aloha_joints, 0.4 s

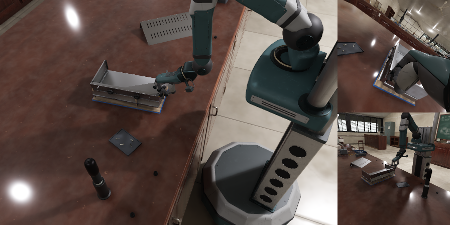R joints -23 51 133 -56 14, 474 203 85, 18 23 -96, 95 20 22, 0, tips 20 42 81, 20 33 118, 6 43 74. Torso joints 706. Base. Camera 14 847 944, 34 -53 -78, -85 -53 -1
[-0.405, 0.898, 2.323, -0.969, 0.242, 0.00, 0.020, 0.042, 0.081, 0.020, 0.033, 0.118, 0.006, 0.043, 0.074, 0.706, 0.000, 0.000, 0.000]

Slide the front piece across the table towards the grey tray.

[-0.412, 0.893, 2.320, -0.952, 0.247, 0.00, 0.021, 0.044, 0.080, 0.018, 0.047, 0.124, 0.006, 0.043, 0.074, 0.706, 0.000, 0.000, 0.000]
